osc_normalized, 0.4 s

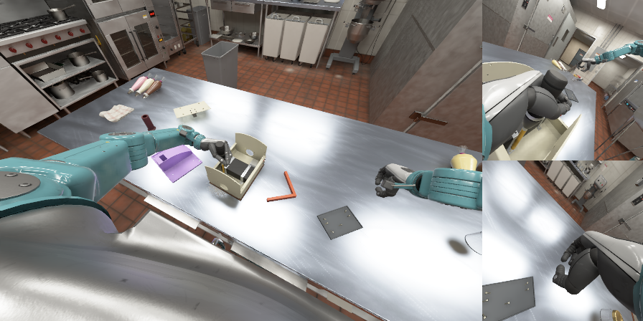R 519 -262 204, 0 0 -100, 100 0 0, 2, tips 18 34 106, 18 60 108, 6 43 74. L 421 238 174, -59 -77 -24, -78 62 -6, 0, tips 15 -44 122, 21 -48 125, 5 -41 121. Base. Head 25 53. Camera 111 32 673, 55 26 -80, 43 -91 0

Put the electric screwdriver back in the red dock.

[0.000, 0.000, 0.000, 0.000, 0.000, 0.000, 0.95, 0.000, 0.000, 0.000, 0.000, 0.000, 0.000, 0.000, 0.000, 0.000, -0.005, -0.005, 0.019, 0.000, 0.000, 0.000, 1.00, 0.000, 0.000, 0.000, 0.000, 0.000, 0.000, 0.000, 0.000, 0.000, 0.000, 0.000, 0.000, 0.000, 0.000]
